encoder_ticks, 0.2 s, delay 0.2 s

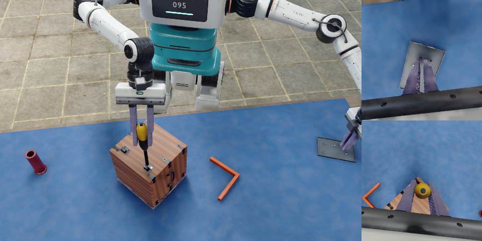R joints 109 5 -100 57 -89 73 -136, 666 -13 350, 46 7 -89, 15 -99 0, 30. L joints 75 78 -114 46 -64 61 73, 331 717 32, 0 -1 -100, 93 36 0, 9. Torso joints 392. Base. Camera 1166 181 1091, -62 -11 -78, -17 98 1
3287,2110,911,2698,1040,2883,505,30,2904,2932,756,2573,1322,2747,2883,9,392,0,0,2048

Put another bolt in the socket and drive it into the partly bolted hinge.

3281,2108,909,2695,1040,2880,505,0,2904,2930,756,2570,1323,2748,2883,9,391,0,0,2048
